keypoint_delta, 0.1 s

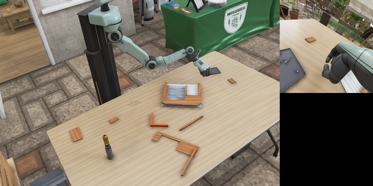R 445 1276 1758, 18 98 4, 58 -7 -81, 0, tips 22 43 129, 24 70 130, 8 52 89, -14 49 80. Base. Camera 1331, -6 63 78, 100 10 0

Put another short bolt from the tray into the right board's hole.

R516510540499500505501500506t500500499i500500500m500500500r500500500 B500500500
